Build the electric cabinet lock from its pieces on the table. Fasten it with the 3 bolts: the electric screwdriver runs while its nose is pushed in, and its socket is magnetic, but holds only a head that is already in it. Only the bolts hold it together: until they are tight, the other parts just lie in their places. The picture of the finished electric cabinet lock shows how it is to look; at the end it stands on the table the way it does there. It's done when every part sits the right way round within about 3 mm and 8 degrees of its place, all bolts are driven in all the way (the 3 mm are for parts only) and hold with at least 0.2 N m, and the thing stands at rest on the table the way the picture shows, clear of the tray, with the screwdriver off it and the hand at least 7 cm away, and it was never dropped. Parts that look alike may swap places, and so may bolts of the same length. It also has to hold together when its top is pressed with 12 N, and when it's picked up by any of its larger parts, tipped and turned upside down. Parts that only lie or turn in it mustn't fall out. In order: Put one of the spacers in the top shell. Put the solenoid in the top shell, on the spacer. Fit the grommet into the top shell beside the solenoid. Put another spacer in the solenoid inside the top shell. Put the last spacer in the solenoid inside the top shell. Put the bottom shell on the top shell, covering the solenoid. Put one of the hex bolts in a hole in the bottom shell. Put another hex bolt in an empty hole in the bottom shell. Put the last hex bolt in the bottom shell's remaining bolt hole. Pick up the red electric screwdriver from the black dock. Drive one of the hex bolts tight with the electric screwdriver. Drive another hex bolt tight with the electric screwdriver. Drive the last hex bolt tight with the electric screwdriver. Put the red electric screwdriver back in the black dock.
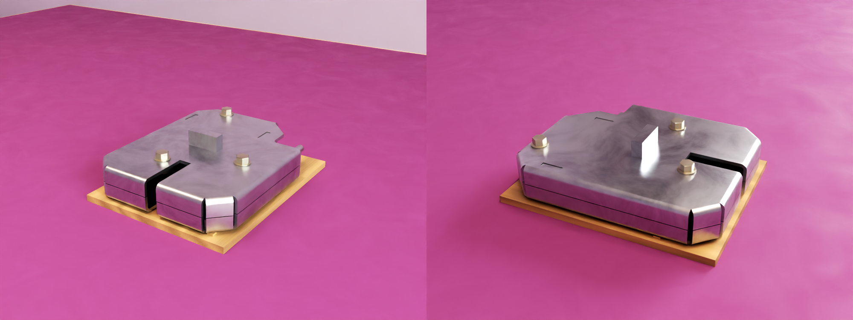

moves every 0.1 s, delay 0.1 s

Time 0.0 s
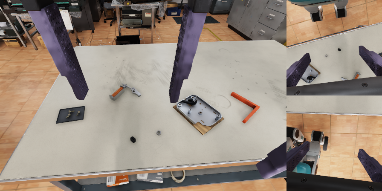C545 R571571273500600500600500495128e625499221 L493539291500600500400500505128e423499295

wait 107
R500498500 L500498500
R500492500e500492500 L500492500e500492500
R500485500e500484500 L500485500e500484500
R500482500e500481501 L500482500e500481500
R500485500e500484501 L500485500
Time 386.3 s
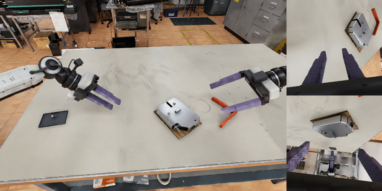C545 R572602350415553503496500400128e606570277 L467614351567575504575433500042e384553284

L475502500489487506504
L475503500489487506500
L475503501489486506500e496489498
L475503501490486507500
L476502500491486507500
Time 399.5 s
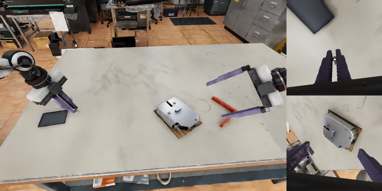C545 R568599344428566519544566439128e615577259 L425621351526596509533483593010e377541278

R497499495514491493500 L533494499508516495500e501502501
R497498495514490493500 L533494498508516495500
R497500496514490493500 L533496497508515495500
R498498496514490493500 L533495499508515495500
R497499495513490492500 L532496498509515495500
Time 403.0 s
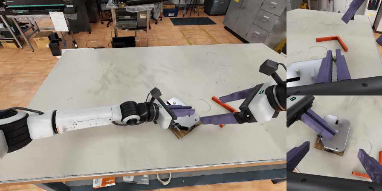C545 R560597331458579545574500568128e625573242 L550612342590532530536484408010e419574296

L518508499511503499500
L513510499507502500500
L508510500504501500500
L504509500502500500500
L501507500
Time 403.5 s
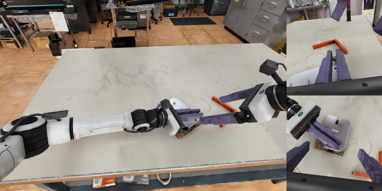C545 R560597331458579545574500568128e625573242 L558617341592525530531499405010e429580295

L500504500
hold
hold
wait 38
L500500501
L500501501
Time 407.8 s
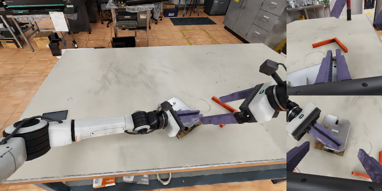C545 R560597331458579545574500568128e625573242 L558618342592525530532499405010e429580295

L500503502500500501500
L500505502500500502500
L500505501
L500505500
L500506500
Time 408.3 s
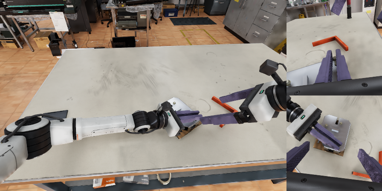C545 R560597331458579545574500568128e625573242 L558620342591527530532500405010e430579295

L500506500
L500507500
L500505500
L500503500
L500502500
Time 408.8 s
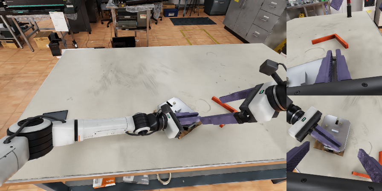C545 R560597331458579545574500568128e625573242 L558623342591527530532500405010e431580295

hold
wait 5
L500501500499500500514
L500501500499500500509
hold
hold
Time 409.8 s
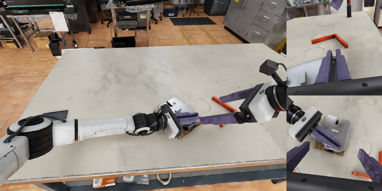C545 R560597331458579545574500568128e625573242 L558623342591527530532499405016e431579295

L500500500
hold
hold
L500498500
L500496500
L500491500
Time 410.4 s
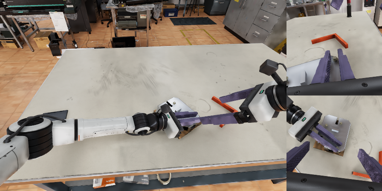C545 R560597331458579545574500568128e625573242 L558623342591527530532499405019e431579295

L500485500
L500482500
L500481500
L500485500
L500489500
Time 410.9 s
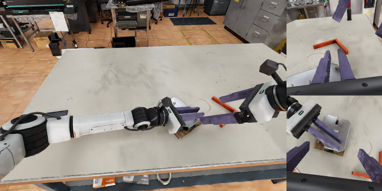C545 R560597331458579545574500568128e625573242 L558614342591527530532499405019e428578296

L500493500
hold
hold
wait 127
L499500500
L495498500500500501500
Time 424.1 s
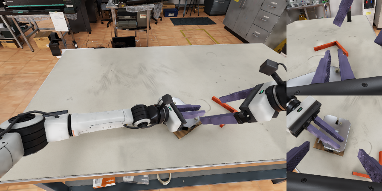C545 R560597331458579545574500568128e625573242 L558612342591527530532499405019e428577296

L490495501500499502500e490498500
L483491502500497503500
L475489501500496504500e477501494
L467485501500495506500
L461482502499495507500
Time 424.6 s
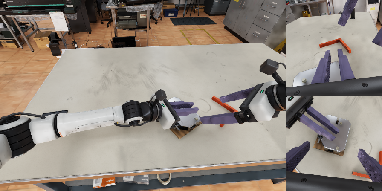C545 R560597331458579545574500568128e625573242 L546606343587534536537502407019e417577294

L457481503499494507500
L455479503499494508500
L455479502499494508500e468477496
L455479503499494508500
L455481503499494508500
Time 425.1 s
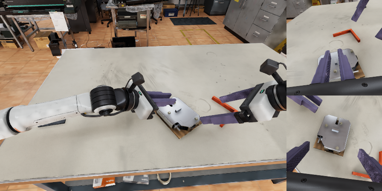C545 R560597331458579545574500568128e625573242 L523596344577545544547506412019e402569291

L454481502499493508500
L453481501499493508500e473473489
L453482502499494508500
L453483502499494509500
L452483502499493509500
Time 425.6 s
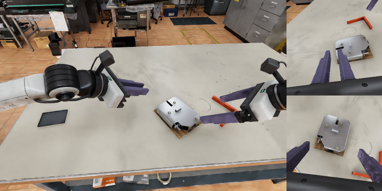C545 R560596331458579545574500568128e625573243 L497585346563556553557513419019e386555285

L451484502498493508500
L451484503498493508500e481478480
L451485503499493509500
L450486502499493509500
L450487501499493509500
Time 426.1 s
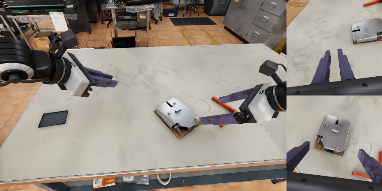C545 R560598331458579545574500568128e625573242 L467576347544567560565522427019e373544272

L450486502499493509500
L452488502499493509500
L455489502499493508500
L462491502499494507500
L470493501499496505500
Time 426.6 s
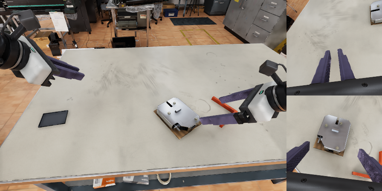C545 R560598331458579545574500568128e625573242 L443570348527573563569531435019e368540263

L479495501500497504500
L487497500500498503500
L494498500
hold
hold
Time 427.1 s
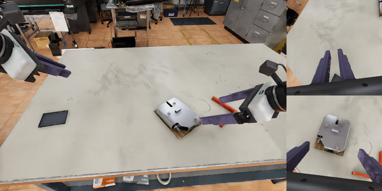C545 R560598331458579545574500568128e625573242 L435568348520574564570534437019e366538259

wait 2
R501500500 L501501500 B500500498
R503500499 L504501501 B500500492
R507500496500502500500 L508500503500502500500 B500500485
R510500494500503500500 L512500506500503500500 B500500478
R511500493500503500500e506496487 L514500506500503500500 B500500471
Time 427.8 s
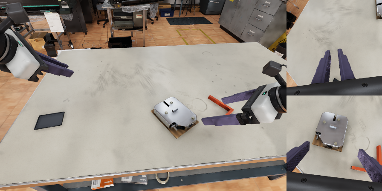C545 R562598330459579546575500566128e626572241 L437568349522574563569534436019e366539260

R512501493500503500500 L514500506500503500500e506497512 B500500464
R513500493500503500500e506493485 L514499506500503500500 B500500458
R512500493500502500500 L514499505500502500500 B500500452
R510501493500502500500 L513501505500502500500e506499511 B500500446
R510500494500503500500e502497488 L513499505500503500500 B500500441
